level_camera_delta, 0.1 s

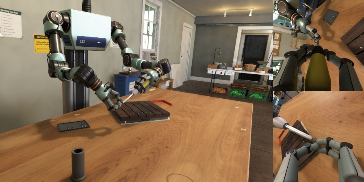R -67 281 923, 70 67 23, -19 49 -85, 0, tips 0 -4 129, 12 3 130, -12 3 130. L 20 207 1004, -64 50 -59, 12 82 56, 23, tips 0 20 145, 12 -18 146, -12 -21 146. Base. Camera 1168, 1 21 98, 100 -5 0

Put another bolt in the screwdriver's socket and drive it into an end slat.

R502498501500500502500t500504497i500496498m500498499 L500499500500500500485t500478491i500516494m500516494 B500500500
